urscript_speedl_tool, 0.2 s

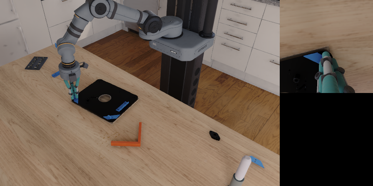R -355 857 1008, -5 100 0, -99 -5 10, 10. Base. Camera 1651, 0 64 77, 100 0 0

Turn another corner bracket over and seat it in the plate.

speedl(in_tool([0.004, 0.003, 0.004, 0.20, -0.05, -0.01]), a=5)
rq_move(240)
set_base([0.000, 0.000, 0.00])
